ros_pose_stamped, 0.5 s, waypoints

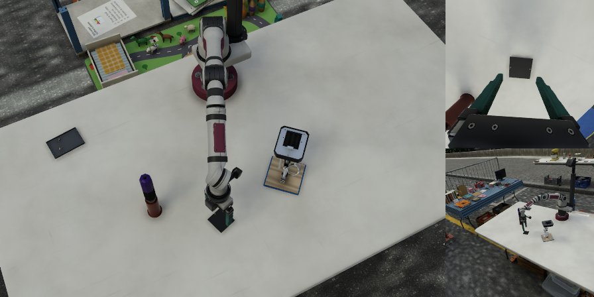R 504 -229 71, 0 0 -100, 95 30 0, 74. Camera 1059 -482 1519, -45 22 -87, 45 90 -1
pose: {position: {x: 0.5035, y: -0.2290, z: 0.0706}, orientation: {x: 0.590, y: 0.808, z: -0.001, w: 0.001}}
gripper: {position: 0.0738}

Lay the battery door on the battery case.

pose: {position: {x: 0.5015, y: -0.2208, z: 0.0143}, orientation: {x: 0.590, y: 0.808, z: -0.001, w: 0.001}}
